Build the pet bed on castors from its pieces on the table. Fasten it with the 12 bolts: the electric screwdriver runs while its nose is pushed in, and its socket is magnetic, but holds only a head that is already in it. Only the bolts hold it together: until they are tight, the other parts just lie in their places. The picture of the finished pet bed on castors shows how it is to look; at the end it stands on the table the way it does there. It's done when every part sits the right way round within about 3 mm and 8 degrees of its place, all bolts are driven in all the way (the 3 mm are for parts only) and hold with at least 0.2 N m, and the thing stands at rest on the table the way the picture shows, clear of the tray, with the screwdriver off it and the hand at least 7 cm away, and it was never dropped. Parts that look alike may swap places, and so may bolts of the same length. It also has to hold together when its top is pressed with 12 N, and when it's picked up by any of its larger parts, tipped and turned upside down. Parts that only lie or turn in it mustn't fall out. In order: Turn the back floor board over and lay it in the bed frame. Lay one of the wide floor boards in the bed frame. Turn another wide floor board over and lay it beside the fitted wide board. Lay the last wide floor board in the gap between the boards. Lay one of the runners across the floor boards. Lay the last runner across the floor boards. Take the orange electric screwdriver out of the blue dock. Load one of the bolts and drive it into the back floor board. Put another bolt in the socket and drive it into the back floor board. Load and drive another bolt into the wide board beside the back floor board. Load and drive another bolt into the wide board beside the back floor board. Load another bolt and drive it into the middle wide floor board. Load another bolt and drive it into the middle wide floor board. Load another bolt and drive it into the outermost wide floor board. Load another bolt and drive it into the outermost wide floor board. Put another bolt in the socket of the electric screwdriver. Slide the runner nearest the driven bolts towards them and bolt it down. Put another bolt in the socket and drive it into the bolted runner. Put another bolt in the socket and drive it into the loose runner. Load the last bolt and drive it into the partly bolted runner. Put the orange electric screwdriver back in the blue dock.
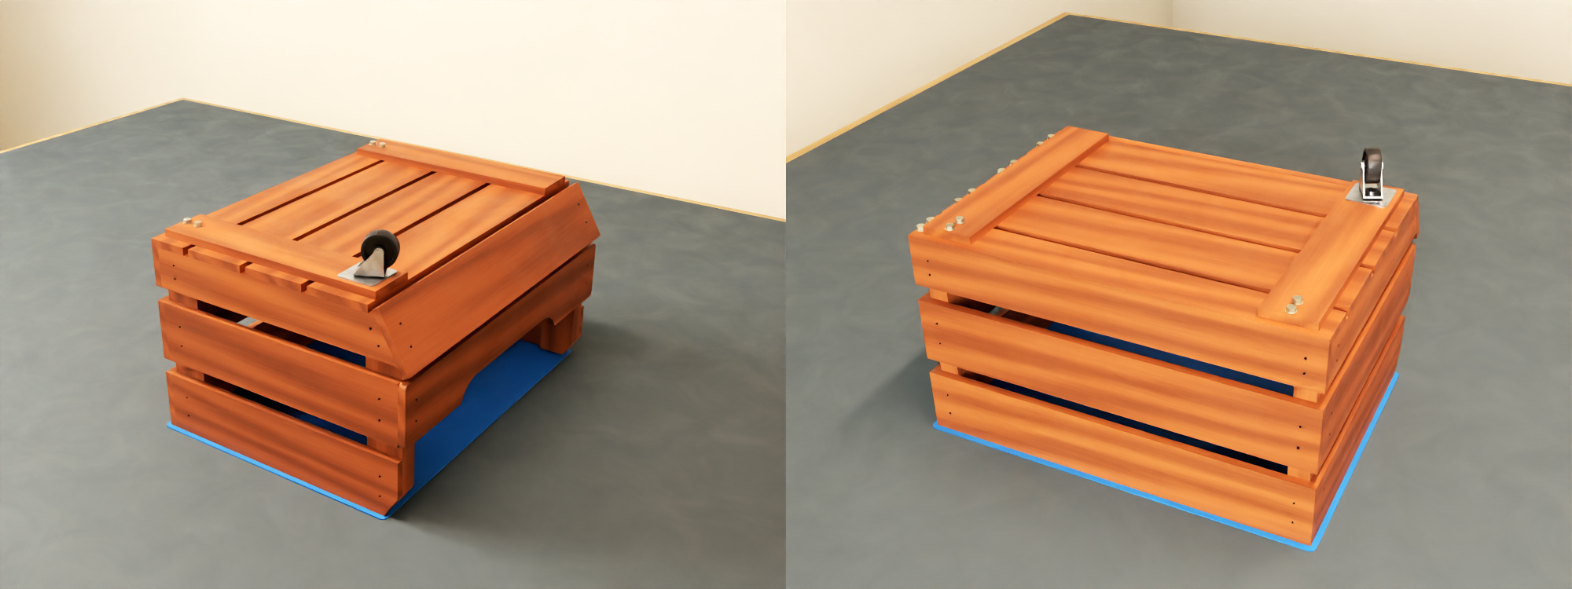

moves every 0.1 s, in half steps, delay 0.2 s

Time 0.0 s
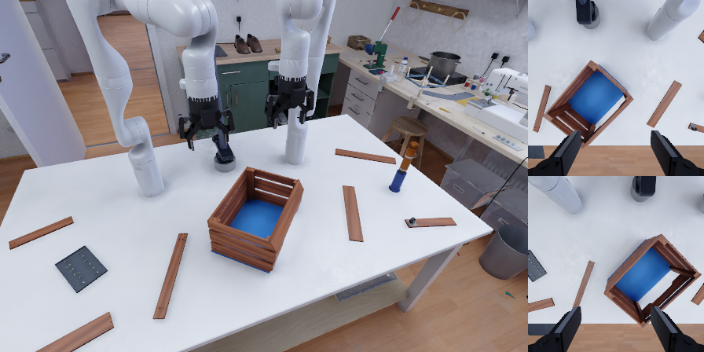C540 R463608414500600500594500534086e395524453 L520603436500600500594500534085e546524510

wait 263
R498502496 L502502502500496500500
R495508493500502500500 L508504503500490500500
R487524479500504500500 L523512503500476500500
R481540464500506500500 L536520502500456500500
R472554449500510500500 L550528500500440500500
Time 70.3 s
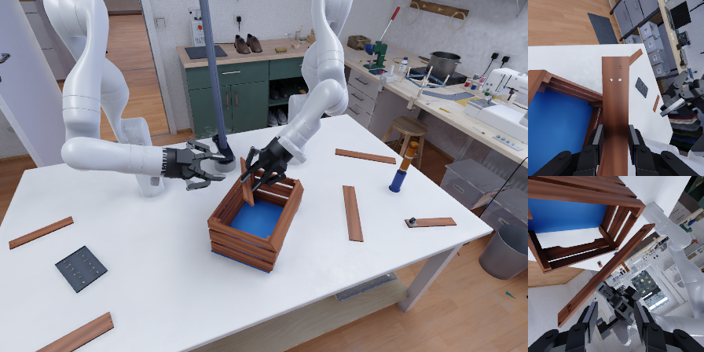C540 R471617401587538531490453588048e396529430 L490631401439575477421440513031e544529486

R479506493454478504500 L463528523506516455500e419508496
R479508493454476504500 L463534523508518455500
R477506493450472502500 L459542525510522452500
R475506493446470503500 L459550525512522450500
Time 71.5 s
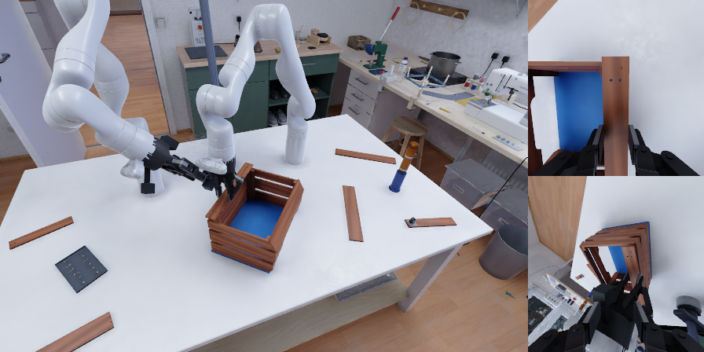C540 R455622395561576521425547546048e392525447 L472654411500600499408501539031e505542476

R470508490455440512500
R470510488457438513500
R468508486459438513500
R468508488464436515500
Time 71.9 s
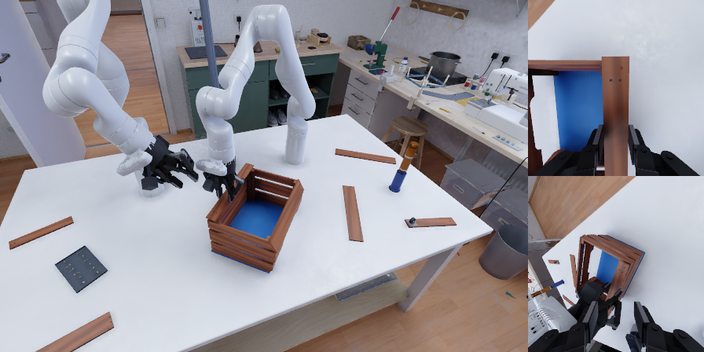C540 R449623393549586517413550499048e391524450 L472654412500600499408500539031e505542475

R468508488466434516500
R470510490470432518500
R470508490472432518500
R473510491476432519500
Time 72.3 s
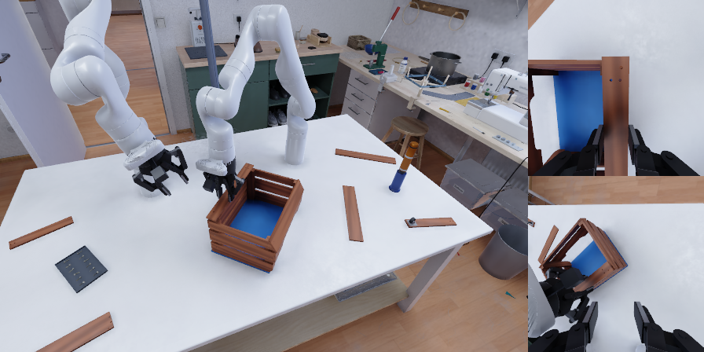C540 R442625390532594511423533446048e391524451 L472654412500600499408500539031e505542475

R473510491478430519500
R473508491482430520500
R473506491486438520500
R479504491490446517500
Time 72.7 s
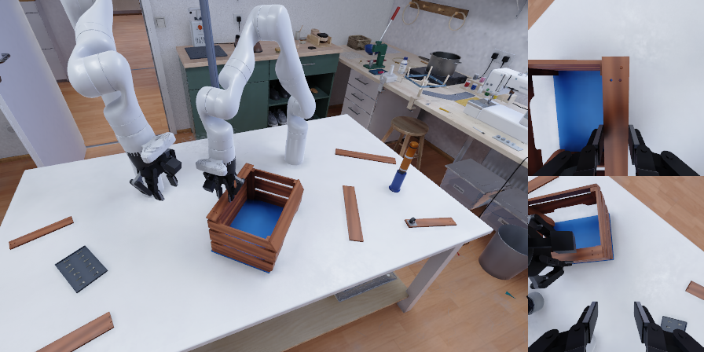C540 R435627388513599505465509407048e392524452 L472654412500600499408500539031e505542475

R485502492494462513500
R492502497497480508500
hold
hold
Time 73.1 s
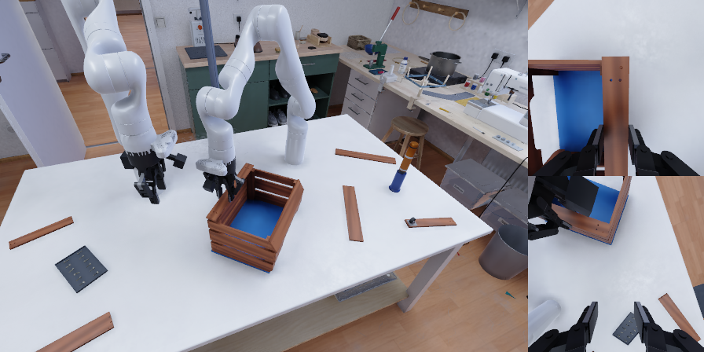C540 R431627386501600500499500400048e393524451 L472654412500600499408500539031e505542475

R500500500500500500500
hold
hold
hold
hold
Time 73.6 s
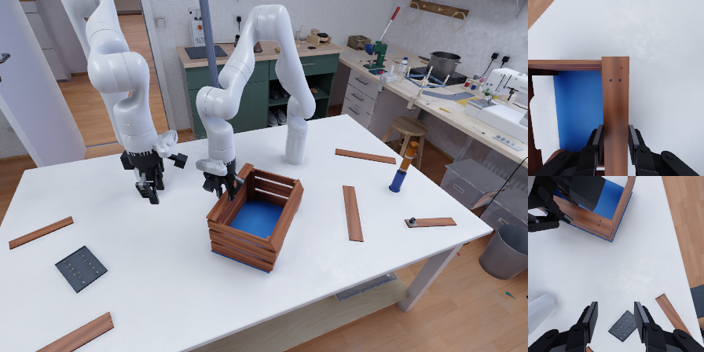C540 R430628386500600500500500400048e393524451 L472654412500600499408500539031e505542475

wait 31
L502502500
L502506498
L504510498500502500500
L504512500
L502510502
L500508502
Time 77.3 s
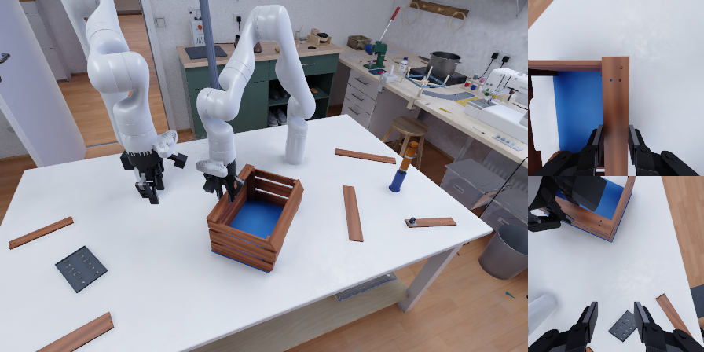C540 R430628386500600500500500400048e393524451 L472656411500600499408500539031e505542475

L500506500
hold
hold
hold
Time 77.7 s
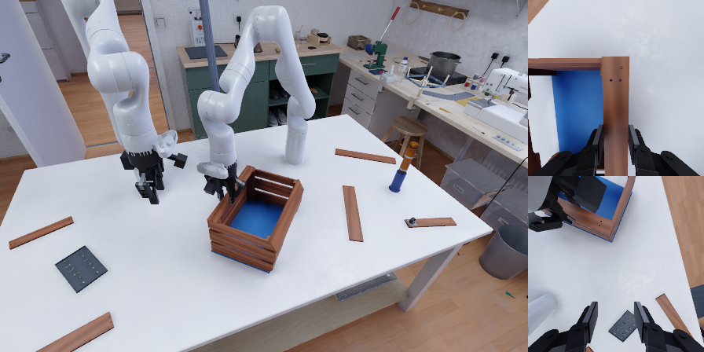C540 R430628386500600500500500400048e393524451 L473657411500600499408500539031e505542474

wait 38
L500502498
hold
L502502500
L500502502
hold
L498502502
L496502502
L496502500
L498502498
hold
L500502498
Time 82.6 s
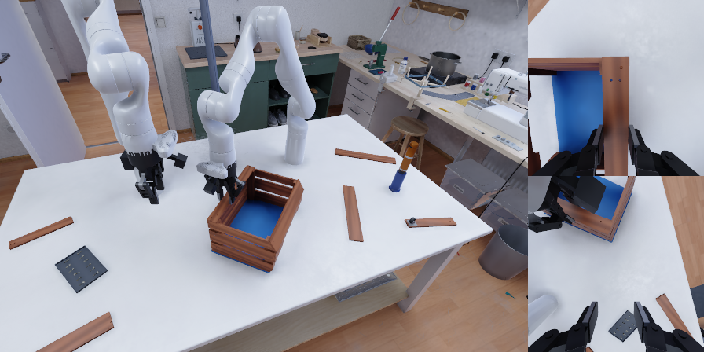C540 R430628386500600500500500400048e393524451 L472657412500600499408500539031e505542475

hold
L500504500
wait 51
L500504500500500500515
L500504500500500500510
hold
hold
hold
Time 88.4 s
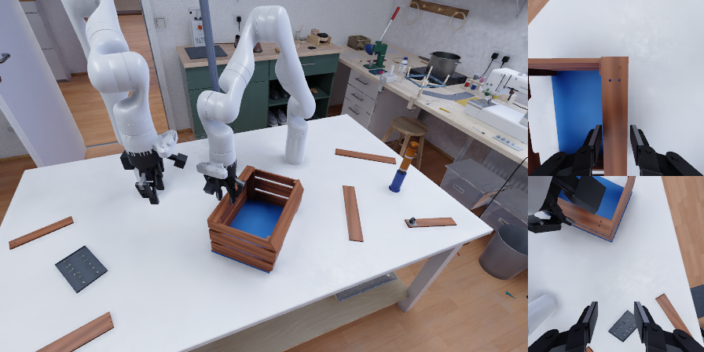C540 R430628386500600500500500400048e393524451 L472658412501600500408501539041e505543474

hold
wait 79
R498500496 L500496500
R493502493 L500492500
R481510480500496500500 L506478501
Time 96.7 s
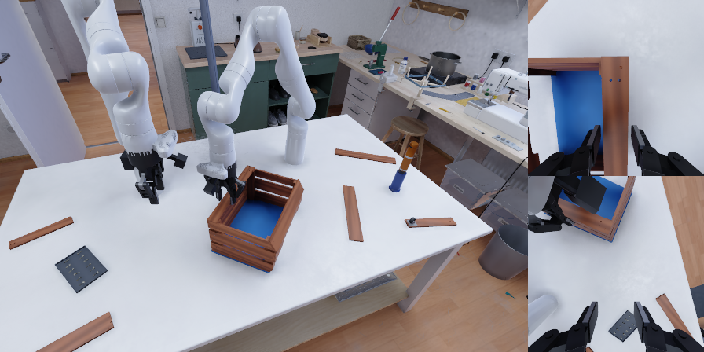C540 R430628386500600500500500400048e393524451 L472657412500600499408500539041e505542474

R463520462500492500500 L517462506
R449532446500490500500 L536452512
R442540437500488500500 L559456523
R439544433500486500518 L582464530
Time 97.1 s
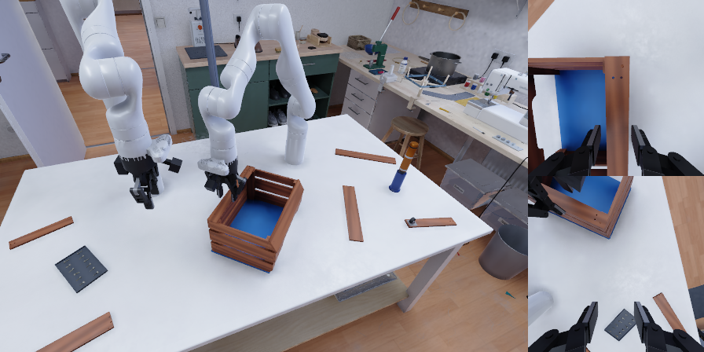C540 R426630381500600500503500400048e393525448 L474653412500600499408500539041e507541476

R433544432500484500500 L595468533
R431542430498484500500 L601472536
R429540428498486500500 L604476540
R431540430500486500500 L604476540
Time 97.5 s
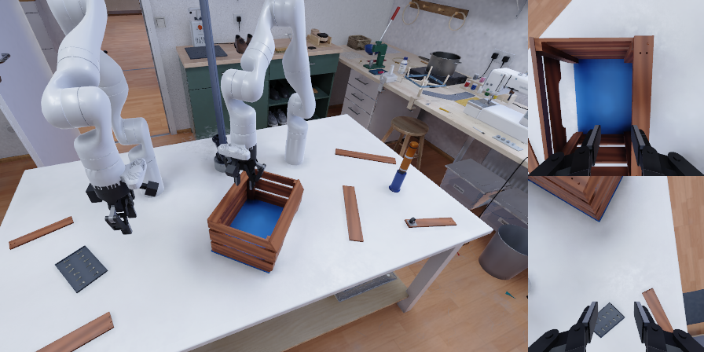C540 R411640365500600501515501401062e392528433 L493644419500600499408500539041e521531487

R431544428500486500500 L603476536
R435542429498486500500 L601474534
R433540432498486500500 L601476536
R431538430498486500500 L601480534
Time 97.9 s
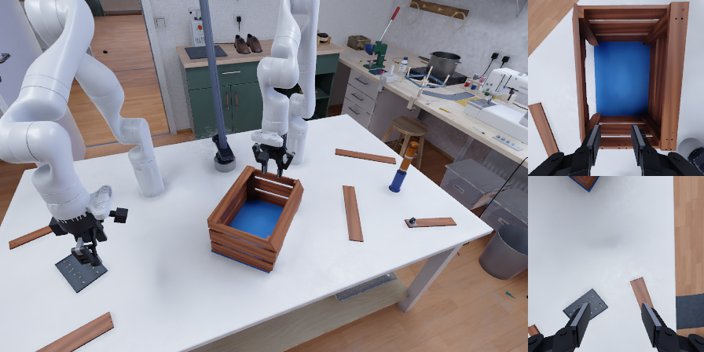C540 R396649350500600501526501403066e388534418 L515639427500600499408500539041e533526499

R429540428500486500500 L604480529
R435540428500486500500e472548433 L606478523502500500500
R439542427498486500500 L605478519
R441544429498486500500 L601480522
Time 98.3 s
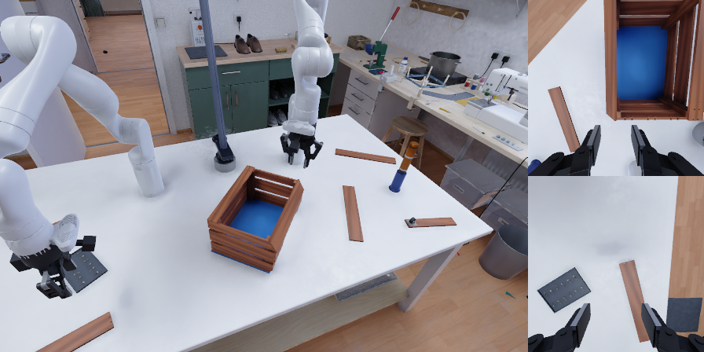C540 R381657335500600501536501407066e381544403 L537634433500600499408500540041e540524507

R437542431498486500500 L594478531
R433540432498484500500 L583480538
R431538430500484500500 L570482546
R439538433500488500500 L549488540
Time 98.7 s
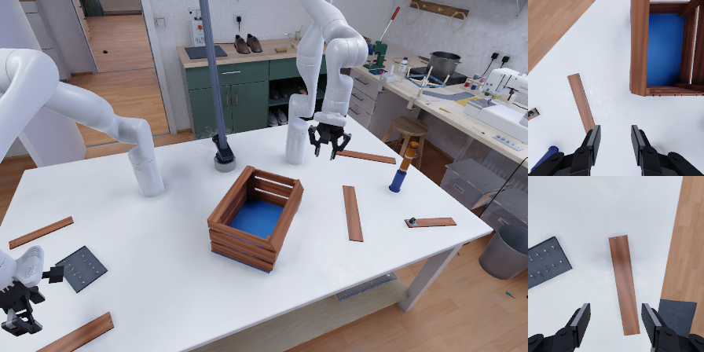C540 R368666320500600500546500411067e373557390 L558629439500600499408500540041e543523513

R450534438498490500500 L527494525
R462524452498492500500 L512498513
R474514473498494500500
R488506487
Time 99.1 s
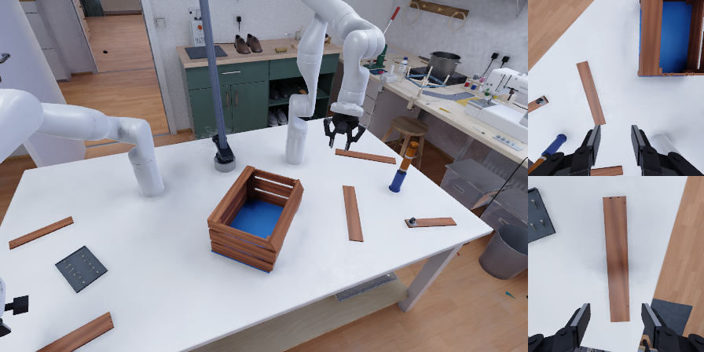C540 R355674306500600500554500416066e366572380 L567627446500600499408500540041e544523517

hold
hold
hold
hold
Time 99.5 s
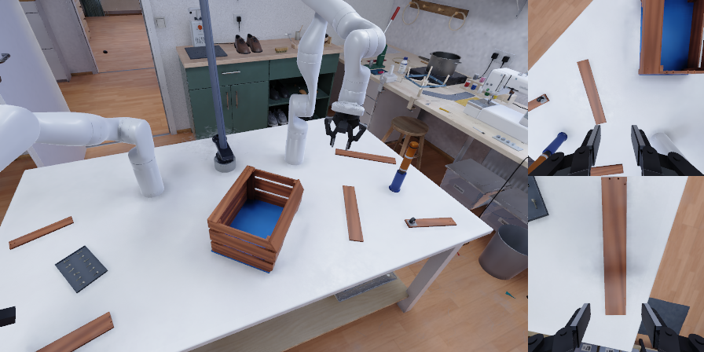C540 R353675304500600500556500417067e365574379 L568627446500600500408500539041e544523518

hold
hold
hold
hold
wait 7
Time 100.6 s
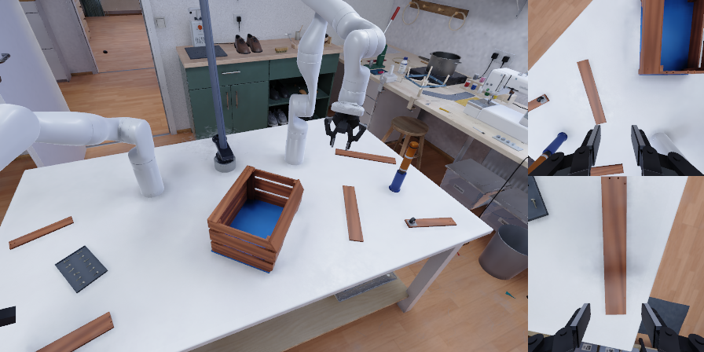C540 R353675304500600500556500417066e365573379 L568627446500600500408500539041e544523517

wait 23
R504502503
R509504507
R526514517
R546528529500498500500
R563540540
R571540550
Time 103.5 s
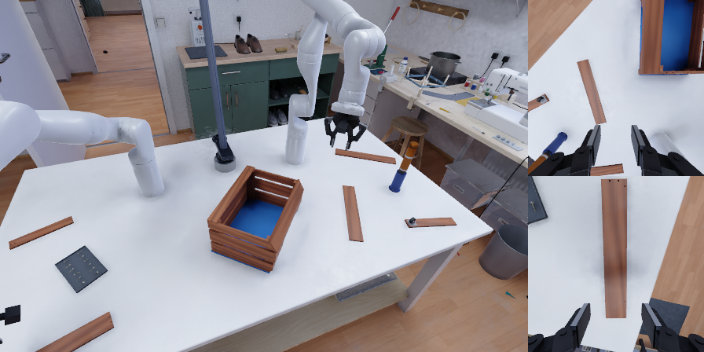C540 R357677306500600500556500417066e367570381 L568627446500600500408500539041e544523517

R569542552e542468515
R568546548500498500500
R553548540
R535542526
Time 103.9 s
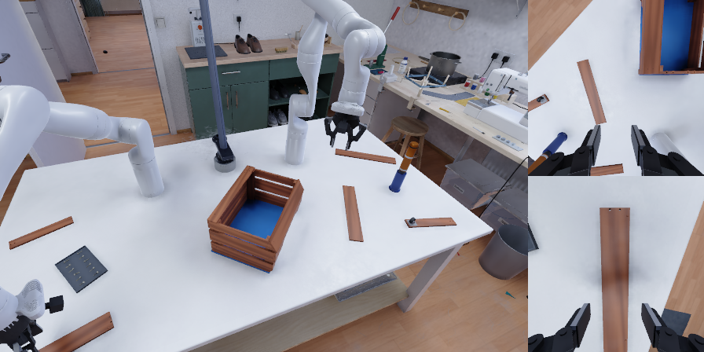C540 R370685315500600500556499417066e373565383 L568627446500600500408500539041e544523517

R518532514
R507524505
R504516500
R500510500
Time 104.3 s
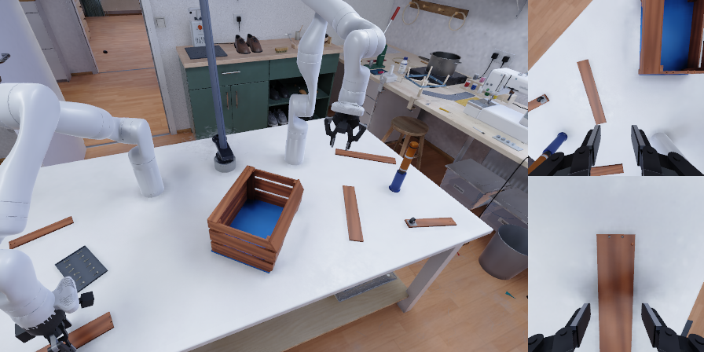C540 R378695322500600500557500418067e378565383 L568627446500600500408500539041e544523517

hold
hold
hold
R500500498
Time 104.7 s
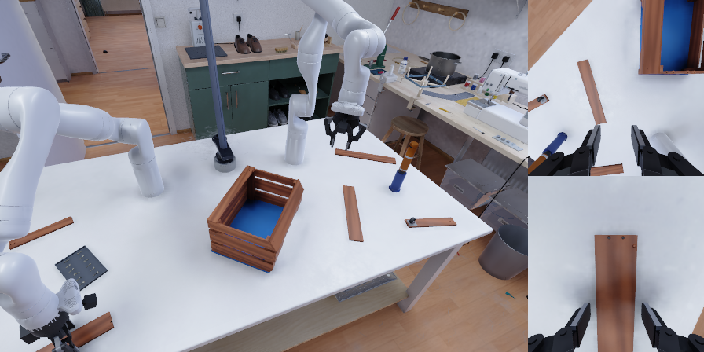C540 R378697321500600500557500418067e378566382 L568627446500600500408500539041e544523517

hold
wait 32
R500500500500500500460
R500500500500500500460
R500500500500500500460
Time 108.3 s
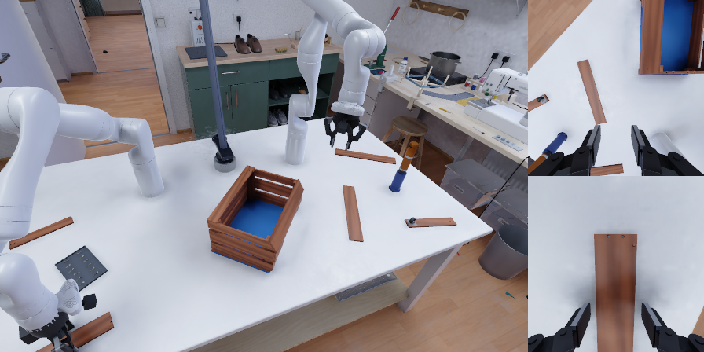C540 R378697321500600500557500418067e378566382 L568627446500600500408500539041e544523517

R500500500500500500460
R502500500500500500490
R500500500500500500490
R500500500500500500490
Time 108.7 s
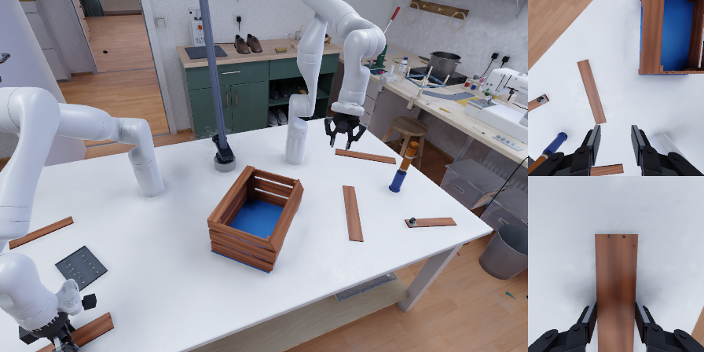C540 R378697321500600500557500418049e378566382 L568627446500600500408500539041e544523517

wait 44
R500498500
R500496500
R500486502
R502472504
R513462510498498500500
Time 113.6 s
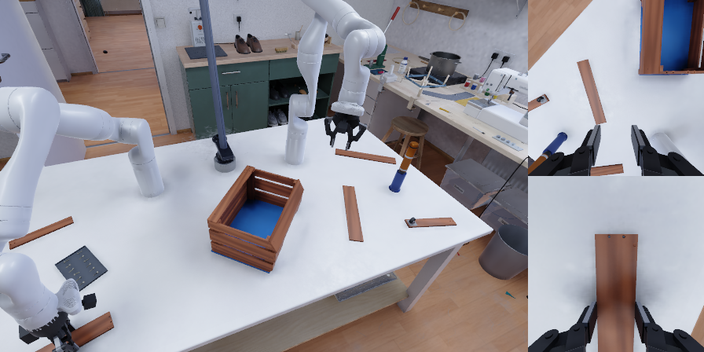C540 R378696322500600500557500418049e378565382 L568627446500600500408500539041e544523517

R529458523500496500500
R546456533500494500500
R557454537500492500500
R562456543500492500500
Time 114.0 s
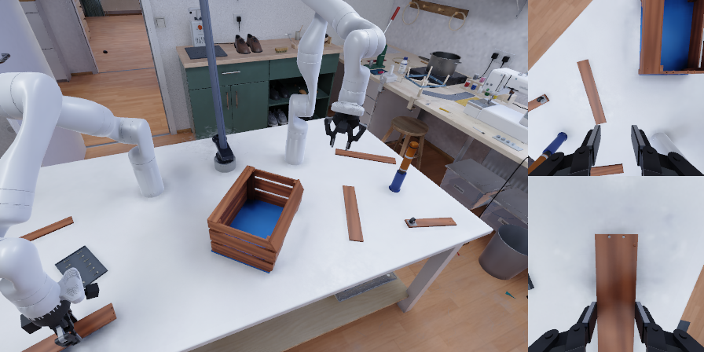C540 R382688325500600499559499419049e379560386 L568627446500600500408500539041e544523517

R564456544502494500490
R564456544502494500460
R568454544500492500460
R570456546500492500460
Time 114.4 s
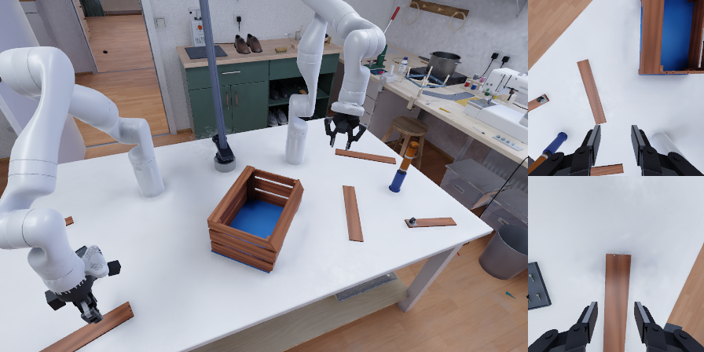C540 R397677335500600499563499422040e387549397 L568627446500600500408500539041e544523517

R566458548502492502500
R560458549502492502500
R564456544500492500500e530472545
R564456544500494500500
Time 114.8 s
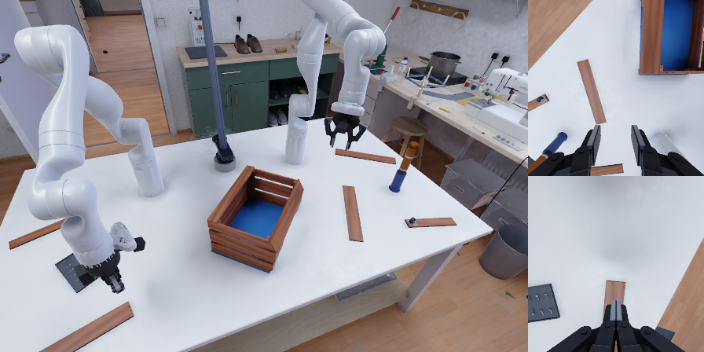C540 R412668345500600499568500427000e393541407 L568627446500600500408500539041e544523517

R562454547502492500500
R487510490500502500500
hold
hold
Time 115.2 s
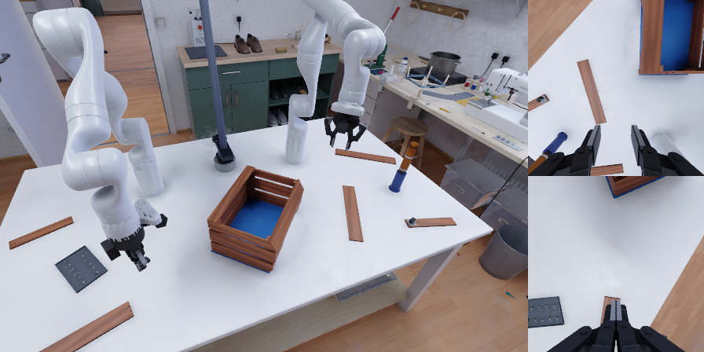C540 R423660353500600499571499430000e397537414 L568627446500600500408500540041e544523517

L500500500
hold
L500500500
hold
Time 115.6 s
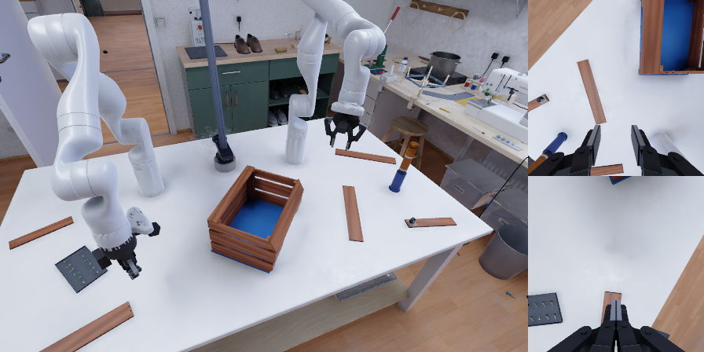C540 R417664349500600499569500428000e395539410 L568627446500600500408500540041e544523517

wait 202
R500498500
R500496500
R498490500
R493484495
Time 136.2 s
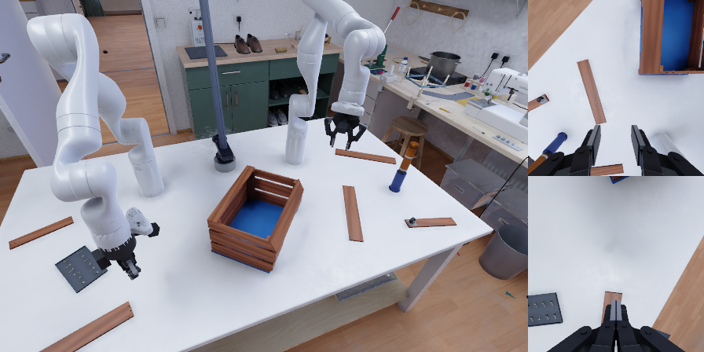C540 R417664349500600499569500428000e395539410 L568627446500600500408500539041e544523517

R484478488
R463486474500502500500
R443498461500504500540
R425514451502506500540
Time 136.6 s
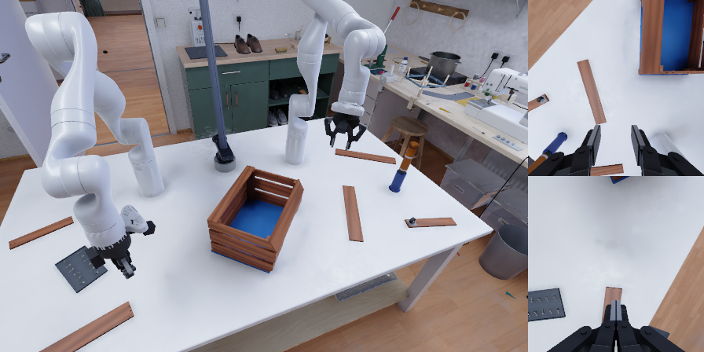C540 R413660346500600498569499427000e393539411 L568627446500600500408500539041e544523517

R423522445502506500540
R418528442500506500540
R416530440500506500536
R414528438500506500500
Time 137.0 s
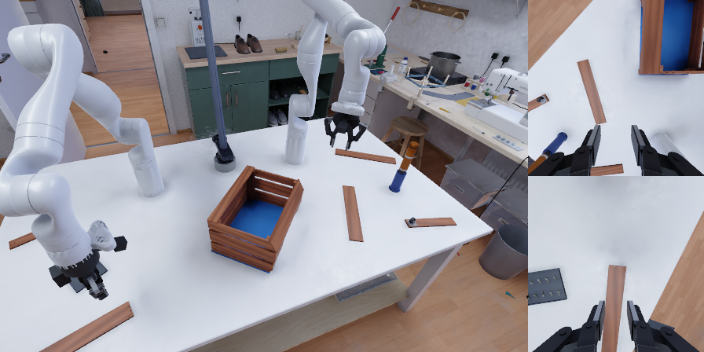C540 R397664334500600500566500425050e386545402 L568627446500600500408500539041e544523518

R416528438500506500500
R418526442500506500500
R420524443500506500500e467548458
R427524449500506500500
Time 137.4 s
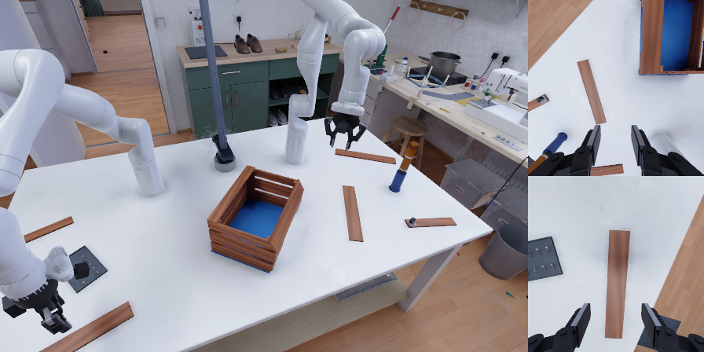C540 R381669323500600500563500422066e380552394 L568627446500600500408500539041e544523518

R438522453498506500500
R458516469
R478506483
hold
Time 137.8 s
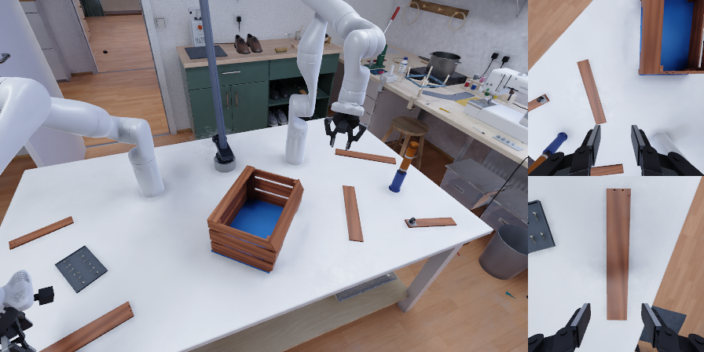C540 R365675312500600500559500419066e371564385 L568627446500600500408500539041e544523518

R500500498500500500500
R500502500
hold
hold
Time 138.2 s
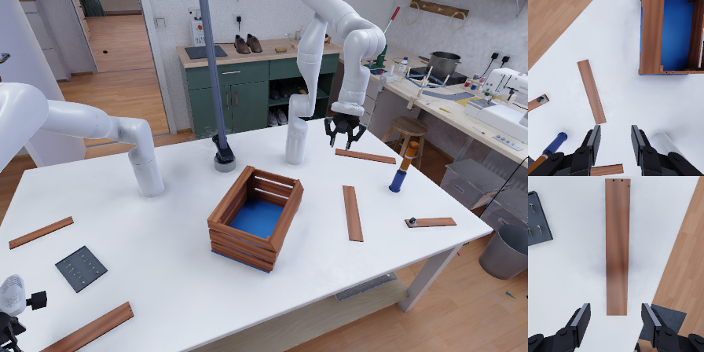C540 R364675311500600500559500419066e371565384 L568627446500600500408500540041e544523517

hold
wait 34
R504502501
R511506505
R526518517
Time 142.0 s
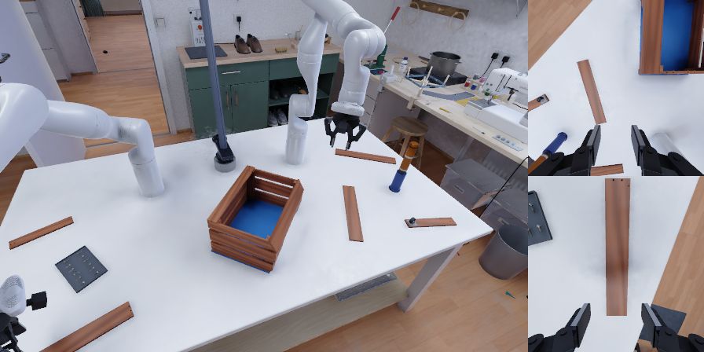C540 R365675311500600500559500419066e371565384 L568627446500600500408500539041e544523517

R542528529
R558540541
R564544548
R567548552
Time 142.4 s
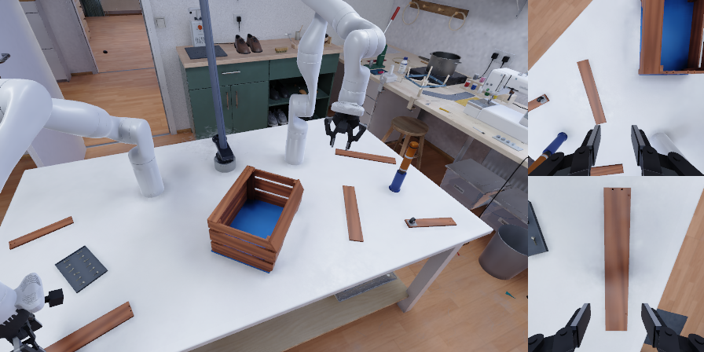C540 R373681317500600500559500419066e375562385 L568627446500600500408500539041e544523517

R564546548
R551542536
R533542522
R513534510
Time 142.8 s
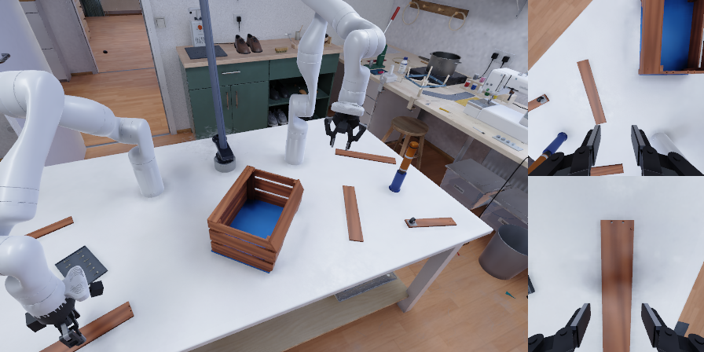C540 R386691327500600500559500419066e382559387 L568627446500600500408500540041e544523517

R507524505
R502512502
Re506502497
R500502500
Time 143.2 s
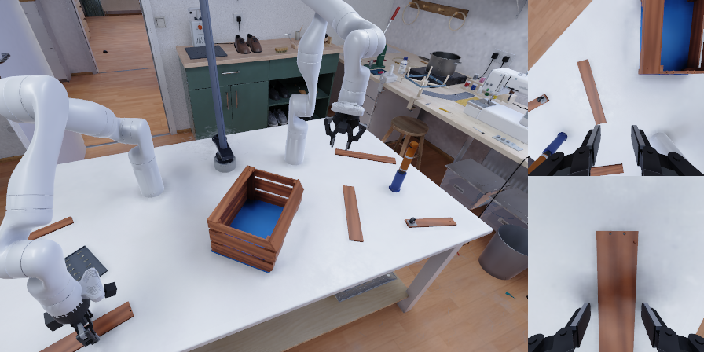C540 R388696328500600500559500419066e383562385 L568627446500600500408500539041e544523517

hold
hold
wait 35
R500500500500502500460
R500500500500502500460
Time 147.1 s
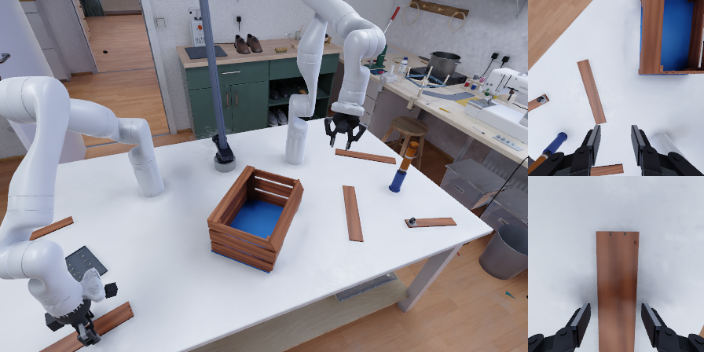C540 R388697328500600500559500419066e383562385 L568627446500600500408500539041e544523517

R500500500500500500460
R500500500500500500460
R498502500500500500490
R500502500500500500490
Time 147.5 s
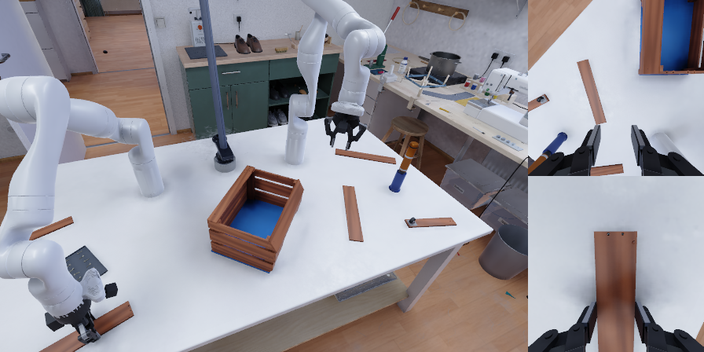C540 R388697328500600500559499419049e383561385 L568627446500600500408500539041e544523517

R500502500500500500490
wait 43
R500500500
R500496500
R502490500
R506474501
R515458508500498500500
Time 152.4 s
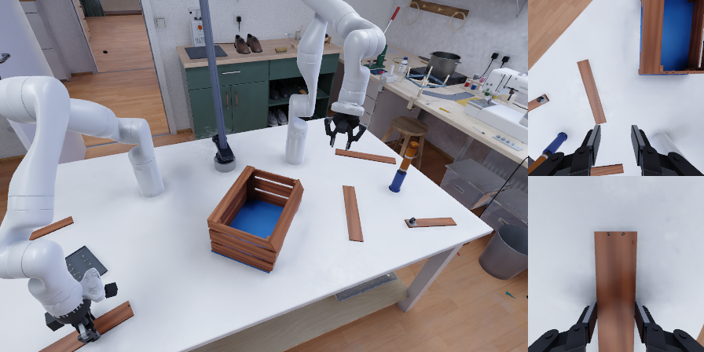C540 R388696328500600500559500419049e383561385 L568627446500600500408500539041e544523517

R531448520500496500500
R544446533500494500500
R553442540500492502500
R558442543500492502500
